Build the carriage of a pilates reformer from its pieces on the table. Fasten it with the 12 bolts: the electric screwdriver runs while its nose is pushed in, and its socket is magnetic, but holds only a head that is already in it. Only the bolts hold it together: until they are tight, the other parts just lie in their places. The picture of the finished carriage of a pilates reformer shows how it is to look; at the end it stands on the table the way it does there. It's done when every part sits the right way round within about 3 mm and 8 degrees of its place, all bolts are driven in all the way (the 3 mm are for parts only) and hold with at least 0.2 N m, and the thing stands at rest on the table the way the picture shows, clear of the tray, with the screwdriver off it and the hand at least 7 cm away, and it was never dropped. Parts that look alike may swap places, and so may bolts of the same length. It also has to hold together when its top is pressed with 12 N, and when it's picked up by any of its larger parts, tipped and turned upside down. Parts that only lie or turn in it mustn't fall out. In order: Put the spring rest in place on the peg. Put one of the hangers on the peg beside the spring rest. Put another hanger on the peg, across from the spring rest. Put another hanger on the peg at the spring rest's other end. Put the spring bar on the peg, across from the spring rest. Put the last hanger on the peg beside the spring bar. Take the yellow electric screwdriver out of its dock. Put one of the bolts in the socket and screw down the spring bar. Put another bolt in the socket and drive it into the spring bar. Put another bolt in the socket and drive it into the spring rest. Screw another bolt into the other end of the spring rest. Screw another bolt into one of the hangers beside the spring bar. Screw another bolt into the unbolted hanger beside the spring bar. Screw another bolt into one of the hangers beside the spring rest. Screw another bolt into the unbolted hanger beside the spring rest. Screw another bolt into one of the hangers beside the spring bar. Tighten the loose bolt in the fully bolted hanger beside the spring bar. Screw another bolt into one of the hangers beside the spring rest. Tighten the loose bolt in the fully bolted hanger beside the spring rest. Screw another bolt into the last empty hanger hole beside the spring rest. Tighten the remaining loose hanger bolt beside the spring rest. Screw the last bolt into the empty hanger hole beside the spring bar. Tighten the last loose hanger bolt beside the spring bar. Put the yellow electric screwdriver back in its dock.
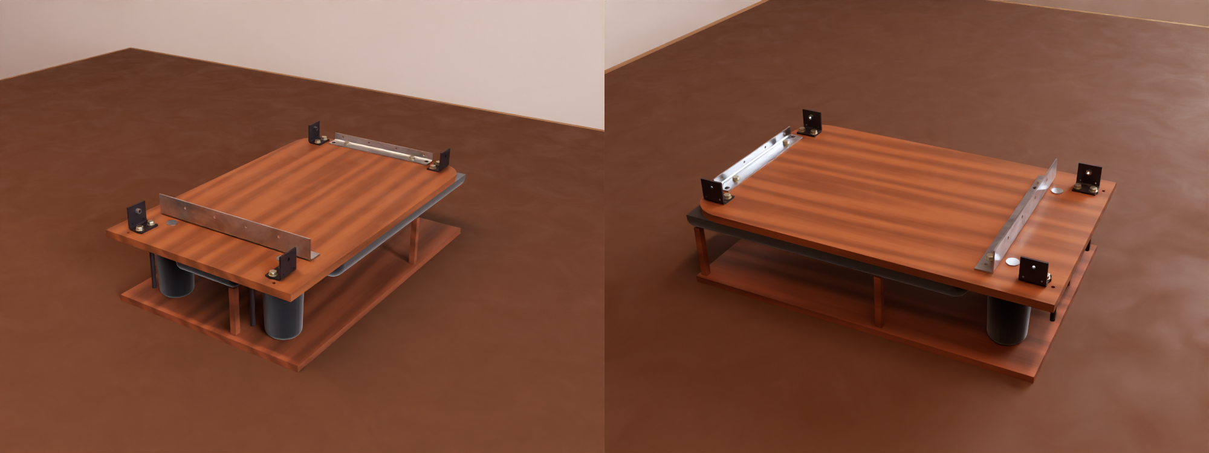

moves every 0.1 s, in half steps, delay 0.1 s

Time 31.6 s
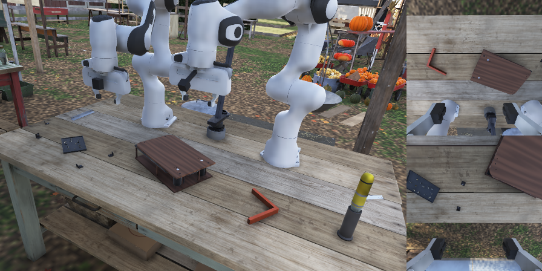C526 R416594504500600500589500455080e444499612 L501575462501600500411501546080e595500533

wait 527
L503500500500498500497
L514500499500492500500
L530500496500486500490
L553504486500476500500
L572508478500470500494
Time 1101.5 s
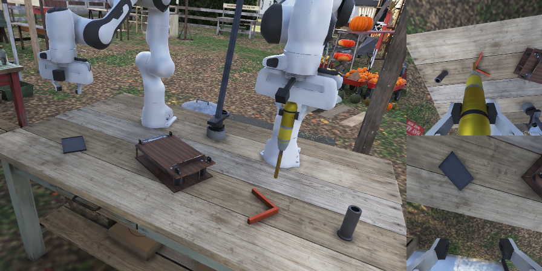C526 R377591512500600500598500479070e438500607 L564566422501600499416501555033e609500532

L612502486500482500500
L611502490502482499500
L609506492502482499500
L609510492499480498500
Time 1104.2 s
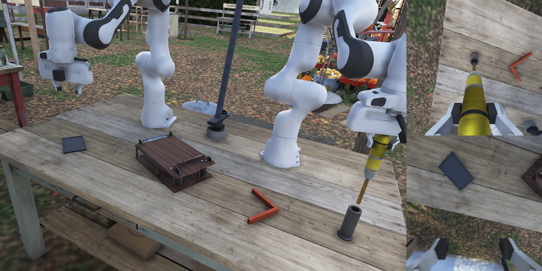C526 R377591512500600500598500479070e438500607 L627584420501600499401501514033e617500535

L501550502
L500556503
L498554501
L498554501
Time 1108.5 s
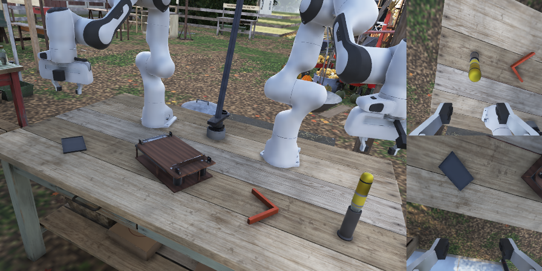C526 R377591512500600501598500479070e438500607 L628587421501600500401501514060e617500535

hold
hold
hold
hold
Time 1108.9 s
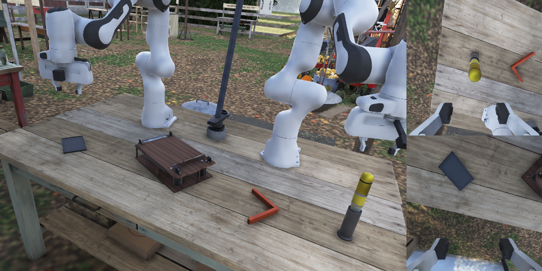C526 R377591512500600501598500479070e438500607 L628587421501600500401501514060e617500535

done
